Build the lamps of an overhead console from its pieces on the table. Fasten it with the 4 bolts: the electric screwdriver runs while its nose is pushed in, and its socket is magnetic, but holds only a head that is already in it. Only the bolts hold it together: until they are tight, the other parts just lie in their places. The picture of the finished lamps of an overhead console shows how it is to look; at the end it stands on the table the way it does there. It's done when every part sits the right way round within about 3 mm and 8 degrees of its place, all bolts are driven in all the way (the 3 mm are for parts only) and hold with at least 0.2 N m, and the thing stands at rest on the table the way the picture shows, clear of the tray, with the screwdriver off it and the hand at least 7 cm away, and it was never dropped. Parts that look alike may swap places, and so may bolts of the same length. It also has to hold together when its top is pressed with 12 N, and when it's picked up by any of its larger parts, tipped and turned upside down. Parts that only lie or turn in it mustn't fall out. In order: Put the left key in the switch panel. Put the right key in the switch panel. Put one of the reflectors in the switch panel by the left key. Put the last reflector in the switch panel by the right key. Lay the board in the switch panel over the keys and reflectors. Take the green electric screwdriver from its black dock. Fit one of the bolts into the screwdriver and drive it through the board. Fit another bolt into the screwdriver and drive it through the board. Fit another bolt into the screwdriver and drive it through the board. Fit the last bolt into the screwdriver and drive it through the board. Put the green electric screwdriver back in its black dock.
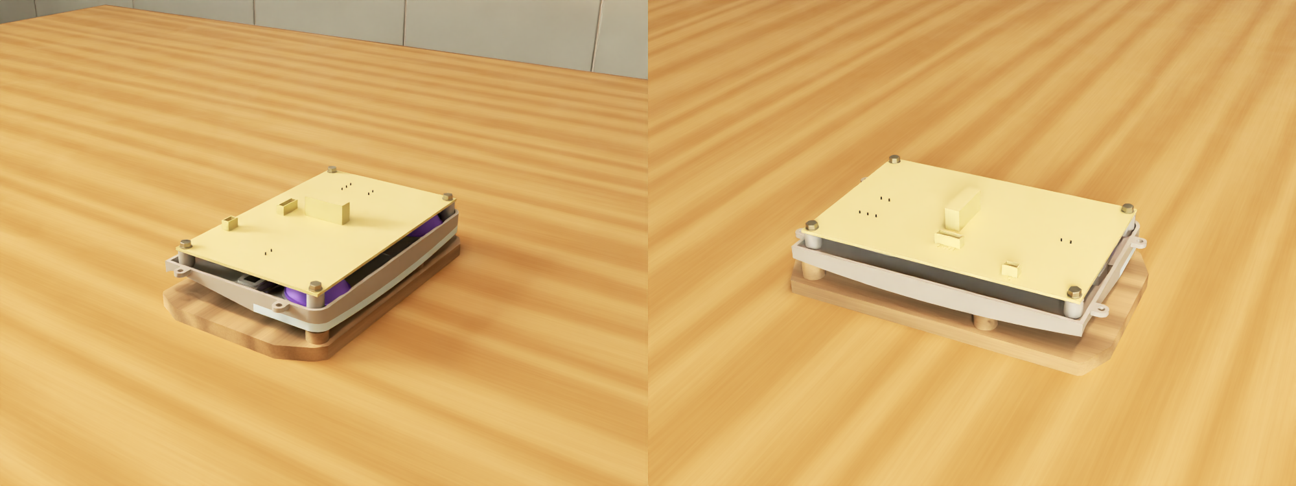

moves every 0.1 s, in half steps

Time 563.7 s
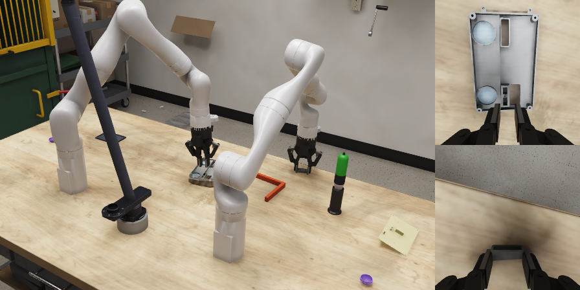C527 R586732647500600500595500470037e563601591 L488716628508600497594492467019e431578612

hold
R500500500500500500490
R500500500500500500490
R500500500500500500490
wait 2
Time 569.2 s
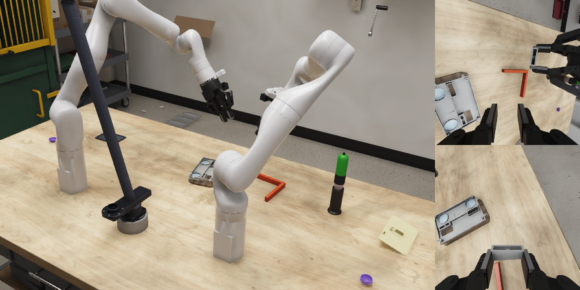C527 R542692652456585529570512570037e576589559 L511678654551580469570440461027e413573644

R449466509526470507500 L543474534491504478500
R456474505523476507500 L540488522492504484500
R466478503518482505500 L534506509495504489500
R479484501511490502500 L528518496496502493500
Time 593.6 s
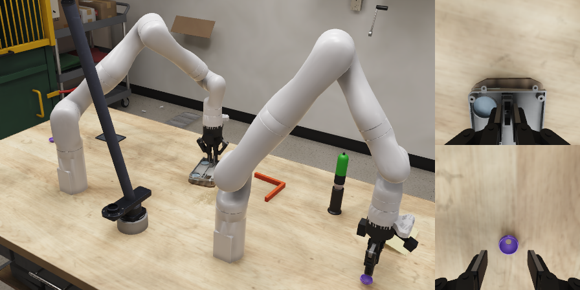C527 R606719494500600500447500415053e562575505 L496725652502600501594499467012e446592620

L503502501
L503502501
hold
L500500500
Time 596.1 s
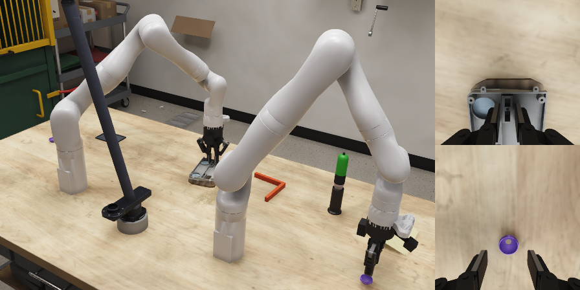C527 R606719494500600500447500415053e562575505 L496725652501600500594499467019e446592621

L500476500
L500468500
L500464500
L499466498
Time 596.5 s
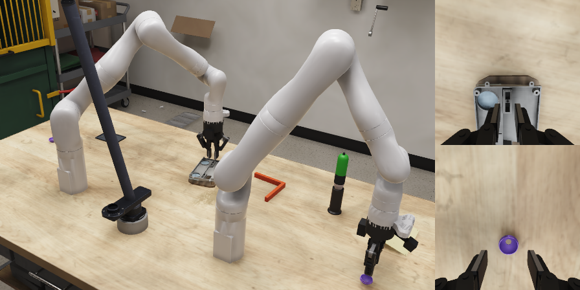C527 R606719494500600500447500415053e562575505 L496719652501600500594499467019e443589620

L502474499
L500488500
L500496500
hold
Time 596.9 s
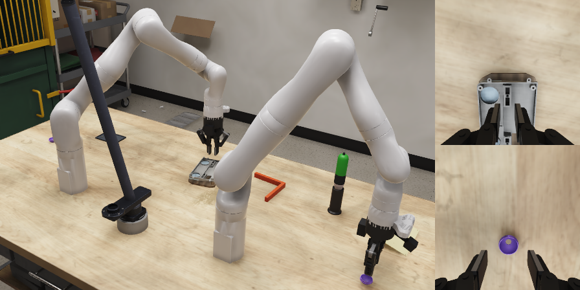C527 R606719494500600500447500415053e562575505 L496715652501600500594499467019e442588620

L500500500
hold
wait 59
R500502500
R497506499
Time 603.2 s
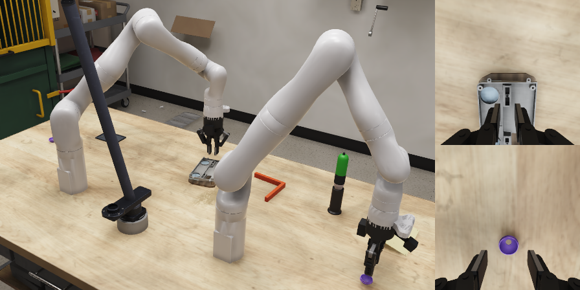C527 R606720494500600500447500415053e562575505 L496715652501600500594499467019e442588620

R496516500
R494526502
R492534503
R494536502
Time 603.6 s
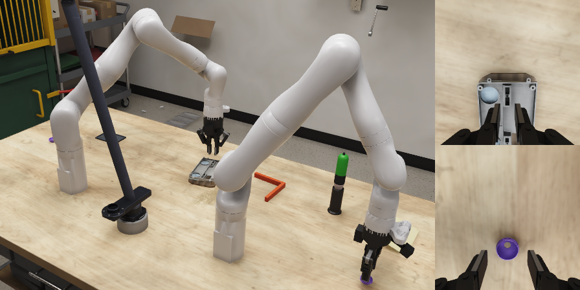C527 R605726494500600500447500415053e566577504 L496715652501600500594499467019e442588620

R498530501
R498522501
R500514500
hold
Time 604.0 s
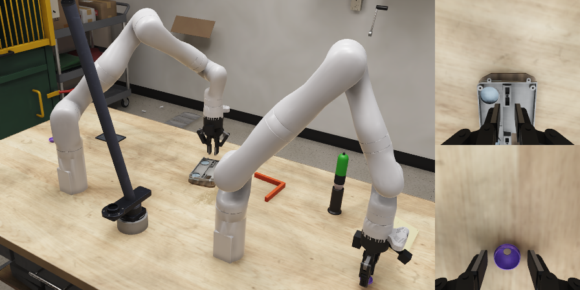C527 R605730494500600500447500415053e569580503 L496715652501600500594499467019e442588620

R500502500
R500500500500500500488
hold
hold
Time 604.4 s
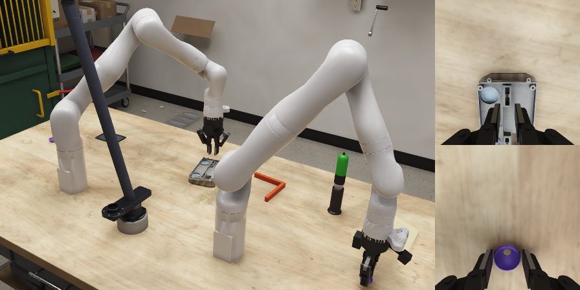C527 R605730494500600500447500415041e570580503 L496715652501600500594499467019e442588620

hold
R500500500500500500497
hold
R500500500500500500496
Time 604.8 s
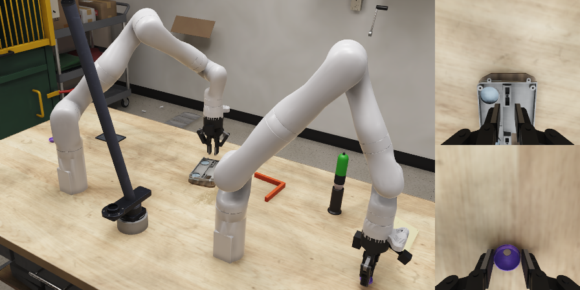C527 R605730494500600500447500415035e570580503 L496715652501600500594499467019e442588620

hold
R500500500500500500490
R500500500500500500490
R500500500500500500490
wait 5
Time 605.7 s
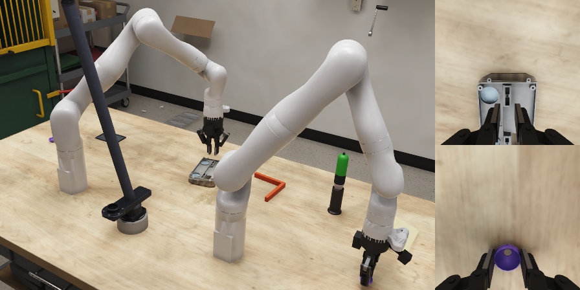C527 R605730494500600500447500415034e570580503 L496715652501600500594499467019e442588620

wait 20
R500498500
R500496500
R498488501
R498482504
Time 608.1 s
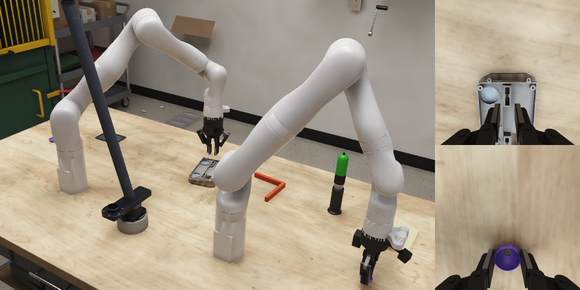C527 R605728494500600500447500415034e569579503 L496715652501600500594499467019e442588620

R496472512504500502500
R491464523506500506500e471482499
R481458538509502506500
R472460556514506510500
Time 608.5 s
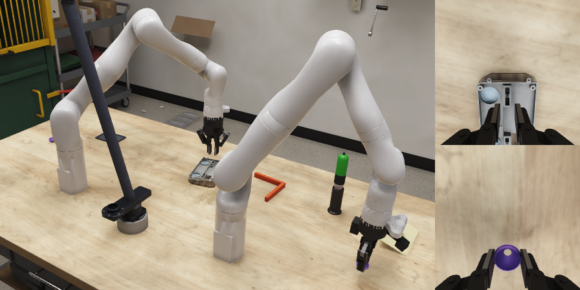C527 R601721501496600505446502416034e563575504 L496715652501600500594499467019e442588620

R466462574517506513500 L500498500
R460468587521506515500 L500494500
R456468594522506517500 L501484502499500498500
R454466596522508517500 L504472502498502497500
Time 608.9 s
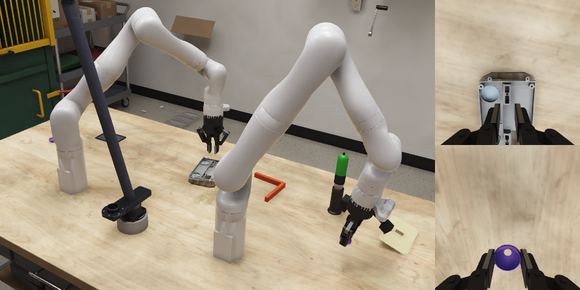C527 R593713519486597520441508419034e557572506 L496713652502600500594498467019e441587620

R454466596522508517500 L506464506494504494500
R456468594523506518500 L509460506489506493531
R457468596525506520500 L509458511482508490500
R457468596523508518500e501502494 L515458512476512484500
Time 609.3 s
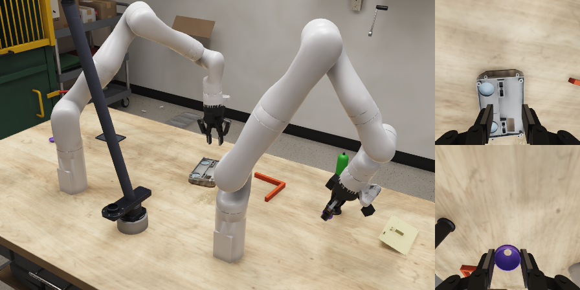C527 R583706540476590536436513424034e555570508 L498704654508599490592489462049e436583626

R456468599523508518500 L516464514473514479500e472492565
R454466600523506518500 L517466513472514478500
R454468600523506518500 L519470512471514476500
R454470600522506519500 L520470516470514474500
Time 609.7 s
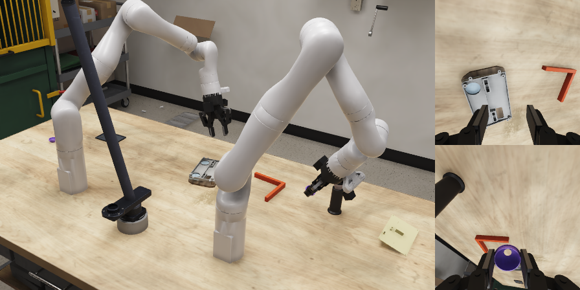C527 R573699561466580550431515430034e555570509 L502697656522592469584466457050e431583640

R453472598523506521500 L521470518471514473500
R453472598523506521500 L521470518471514473500
R452472597522506519500 L520472513470514472500
R452470592522506519500e527516497 L520470516472512471500
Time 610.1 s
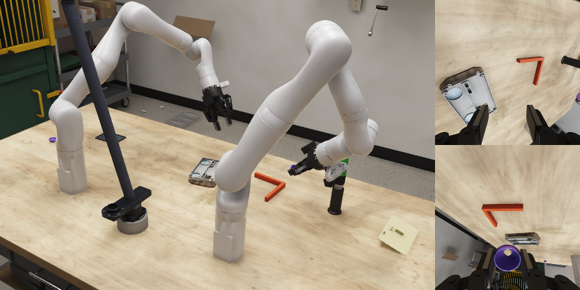C527 R563692582458565563426515435034e560572511 L507690660534578448570442459050e427587656

R452468592520506520500 L521468515474510469500
R454466596521506522500 L520470513474510469500
R455468597521506522500 L519470514472510468500
R458470595520506520500 L519470514472510468500
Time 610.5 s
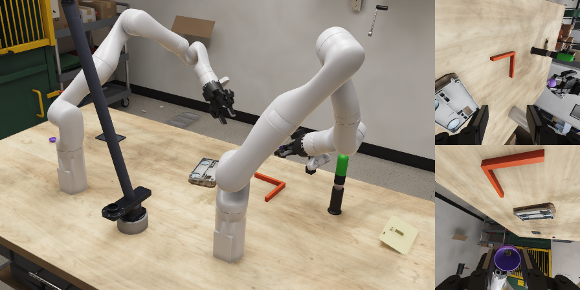C527 R554686600452550572422512439034e568577513 L511684662544561434554423465050e423595671

R460468594522504519500e556540510 L519470514474508469500
R457464593520504520500 L519470514474508469500
R456462592521506522500 L520468516474506467500
R454464591521504522500 L521468518474506467500
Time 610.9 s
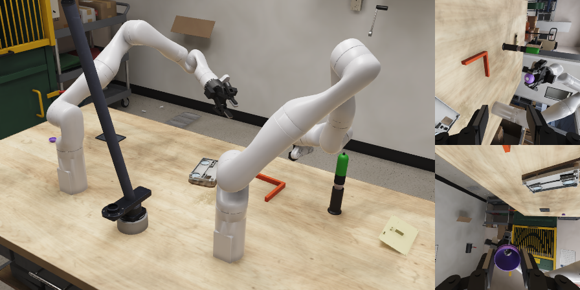C527 R544677623447529580419508443034e579585518 L515676666552534421529407480050e422608684

R456468592520504520500 L520468513474504467500
R455470593518504522500 L518468510475504468500
R459472588517504520500e560572554 L519474504480502472500
R463476580516502518500 L521480496482500476500
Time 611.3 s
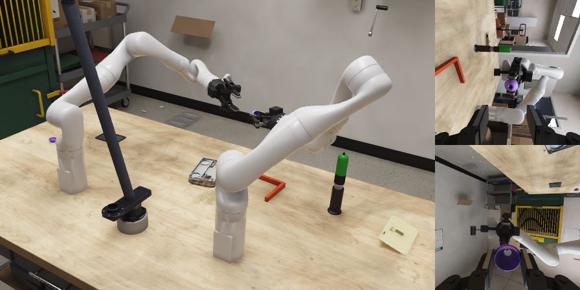C527 R535671640445512583417504444034e592598528 L519670668554512417510401492050e421621693

R471480566512502516500 L523488488487500482500
R477484550510502512500 L525494479491500489500
R485488533507502507500 L524494475496500493500
R492496517 L517500478
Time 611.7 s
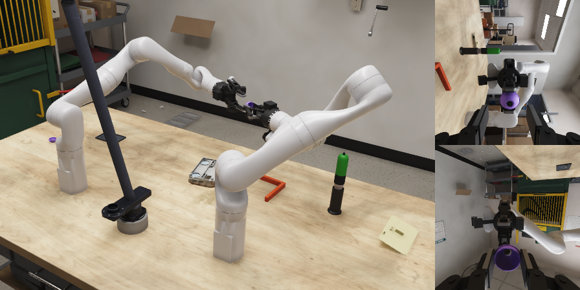C527 R530667652445500583417501445034e598607538 L524668664555501416500400499050e424626694

R499500506501500502500 L509500485497500499500
L507498489
R500500500 L505500492500500500500
hold
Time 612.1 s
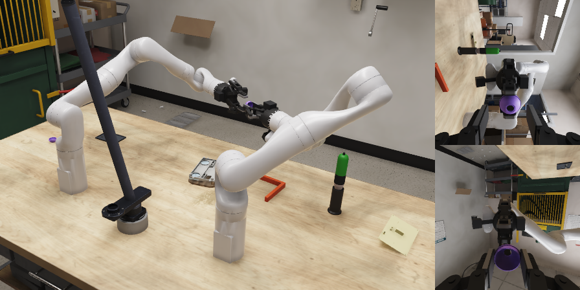C527 R530667652445500583417500445034e598608539 L525668662555500416500400500050e425627693

hold
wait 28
L501500497
L502498492
L506496487500498500500
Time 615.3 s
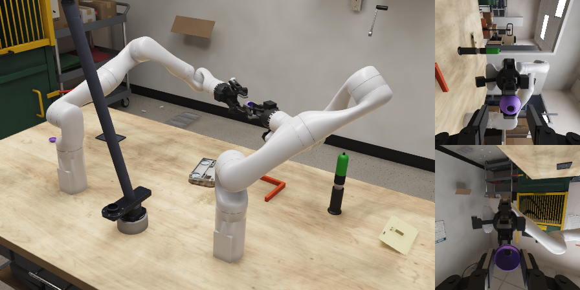C527 R530667652445500583417501445034e598608539 L526668661555500416500400500050e425626693

L510494482
L513496480
L513496480
L509498485
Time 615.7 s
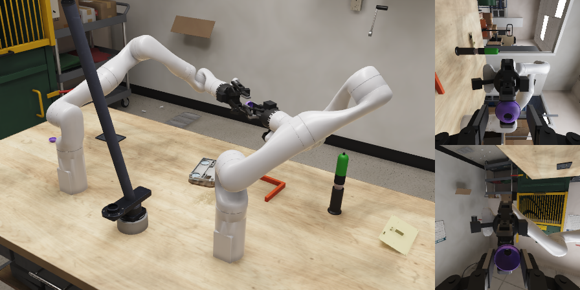C527 R530667652445500583417501445034e598608539 L528667657555500417500400500050e426624691

L505500490500498500500
hold
hold
hold
